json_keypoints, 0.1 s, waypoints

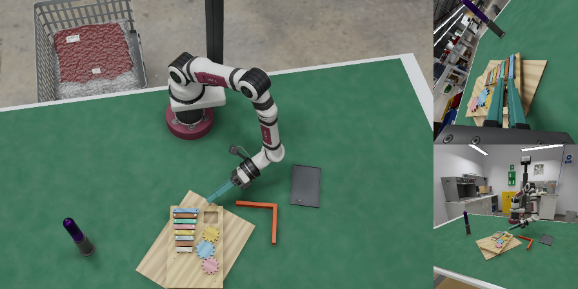R 347 21 74, 33 -86 -39, -65 9 -76, 6. Camera 978 -49 1504, -50 7 -87, 16 99 -1
{"arm": {"points": [307.5, 124.0, 120.7, 355.9, 19.7, 83.9, 338.9, 22.1, 64.1]}}

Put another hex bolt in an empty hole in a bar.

{"arm": {"points": [303.6, 86.2, 123.5, 357.3, -15.9, 88.8, 340.9, -18.8, 77.7]}}
